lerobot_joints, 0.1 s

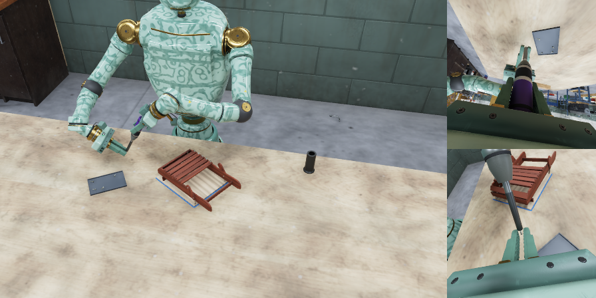R joints 36 34 -28 86 123 -99 136, 482 -157 104, -7 80 -60, 100 9 0, 10. L joints 63 16 -57 99 95 -80 4, 475 -90 233, 7 -74 -66, 100 8 1, 32. Torso joints 314. Base. Camera 1659 533 1214, -74 -17 -65, -22 98 0
{"right_j1.pos": 36.4, "right_j2.pos": 34.0, "right_j3.pos": -27.7, "right_j4.pos": 85.8, "right_j5.pos": 123.2, "right_j6.pos": -99.5, "right_j7.pos": 136.3, "right_grip.pos": 9, "left_j1.pos": 63.0, "left_j2.pos": 15.9, "left_j3.pos": -56.7, "left_j4.pos": 99.4, "left_j5.pos": 95.0, "left_j6.pos": -79.6, "left_j7.pos": 4.0, "left_grip.pos": 29, "t1.pos": 314.2, "forward.pos": 0.0, "left.pos": 0.0, "turn_left.pos": 0.0}

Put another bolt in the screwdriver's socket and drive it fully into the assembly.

{"right_j1.pos": 36.5, "right_j2.pos": 35.1, "right_j3.pos": -25.7, "right_j4.pos": 86.2, "right_j5.pos": 125.2, "right_j6.pos": -102.3, "right_j7.pos": 135.2, "right_grip.pos": 9, "left_j1.pos": 63.0, "left_j2.pos": 15.9, "left_j3.pos": -56.7, "left_j4.pos": 99.5, "left_j5.pos": 95.2, "left_j6.pos": -79.6, "left_j7.pos": 4.0, "left_grip.pos": 0, "t1.pos": 314.0, "forward.pos": 0.0, "left.pos": 0.0, "turn_left.pos": 0.0}
